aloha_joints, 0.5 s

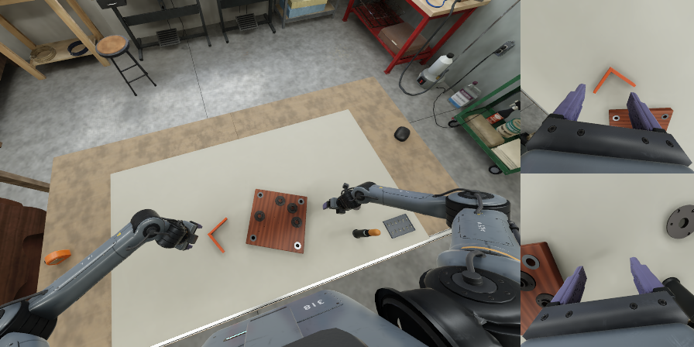R joints 23 63 -81 83 -32 -18 -59, 255 -444 73, 0 0 -100, -41 -91 -1, 80. L joints 42 53 -79 111 -71 -35 9, 320 250 230, 0 0 -100, 77 -64 0, 76. Torso joints 676. Base. Camera 213 -17 1023, 35 -11 -93, -30 -95 0
[0.734, 0.930, -1.371, 1.937, -1.245, -0.608, 0.155, 0.80, 0.393, 1.103, -1.422, 1.445, -0.557, -0.323, -1.032, 0.85, 0.676, 0.000, 0.000, 0.000]

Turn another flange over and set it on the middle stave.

[0.735, 0.932, -1.371, 1.937, -1.247, -0.609, 0.155, 0.80, 0.394, 1.101, -1.421, 1.445, -0.557, -0.322, -1.031, 0.85, 0.676, -0.021, -0.126, -0.002]
